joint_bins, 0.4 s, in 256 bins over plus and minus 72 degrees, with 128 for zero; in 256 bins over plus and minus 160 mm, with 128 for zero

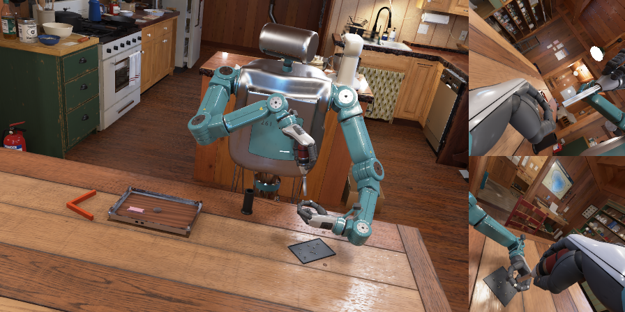R joints 73 8 -61 113 45 -83 41, 421 113 318, 9 19 -98, 65 73 20, 25, tips 16 24 124, 24 65 125, 7 64 125. L joints 39 30 -43 55 144 -87 -9, 424 130 171, -67 -71 21, -71 70 10, 0, tips 18 -39 106, 19 -51 108, 7 -44 63. Torso joints 319. Base. Camera 1667 0 911, -89 -9 -44, -16 98 12

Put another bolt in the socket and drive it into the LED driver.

128 128 128 128 128 128 128 27 128 128 128 128 128 128 128 128 128 128 130 129 132 129 129 131 0 128 128 128 128 128 128 128 128 128 128 128 128 128
